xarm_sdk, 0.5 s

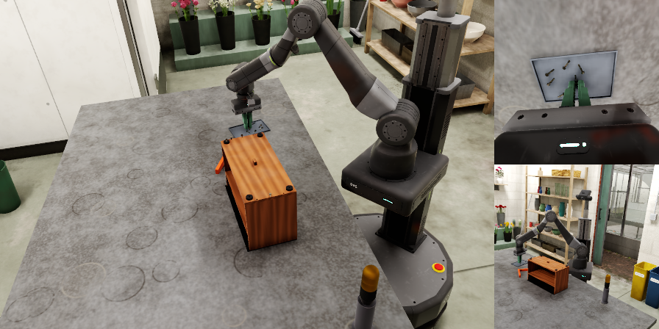R 177 -570 17, 0 -1 -100, 90 -43 1, 6. Base. Camera 1167 478 867, -55 -60 -59, -69 72 -8
arm.set_servo_cartesian([177.3, -569.6, 17.3, 179.6, 0.4, 64.7])
arm.set_gripper_position(47)
base.move(0.0, 0.0, 0.0)

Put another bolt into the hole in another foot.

arm.set_servo_cartesian([181.0, -562.3, 46.4, 180.6, 1.6, 64.7])
arm.set_gripper_position(1)
base.move(-0.1, 0.0, 0.0)
